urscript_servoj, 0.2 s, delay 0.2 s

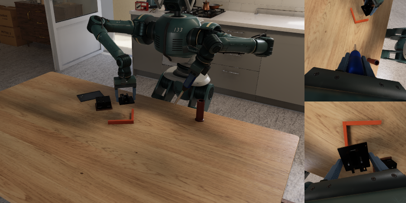R joints 104 23 -121 105 -82 63 28, 414 -78 856, -1 -1 -100, 76 -65 0, 80. L joints 112 72 -100 101 -57 86 -51, 423 298 1046, -1 -47 -88, -99 -14 8, 35. Torso joints 362. Base. Camera 1497 859 1551, -73 -52 -45, -57 82 0
servoj([1.8236, 0.3959, -2.1085, 1.8385, -1.4369, 1.1036, 0.4858]) # right
rq_move(70) # right
servoj([1.9634, 1.2642, -1.7505, 1.7574, -0.9903, 1.5080, -0.8953]) # left
rq_move(175) # left
set_torso([0.362])
set_base([0.000, 0.000, 0.0000])

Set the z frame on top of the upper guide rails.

servoj([1.8251, 0.3964, -2.1081, 1.8409, -1.4372, 1.1040, 0.4877]) # right
rq_move(94) # right
servoj([1.9650, 1.2658, -1.7492, 1.7583, -0.9891, 1.5097, -0.8949]) # left
rq_move(255) # left
set_base([-0.002, -0.066, -0.0023])
